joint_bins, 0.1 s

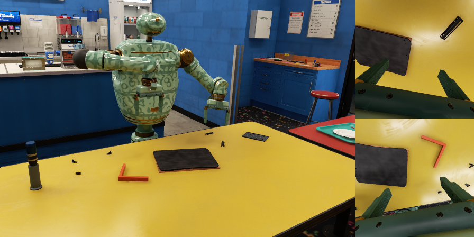R joints 107 44 -100 108 -115 103 -149, 456 -194 283, 0 0 -100, 0 -100 0, 110. L joints 29 42 -27 121 92 -117 61, 438 224 163, 23 -23 -95, 39 91 -13, 110. Torso joints 351. Base. Camera 1624 -768 661, -81 51 -30, 52 85 3

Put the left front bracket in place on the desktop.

128 128 128 128 128 128 128 255 114 126 140 129 122 125 124 255 128 128 128 128
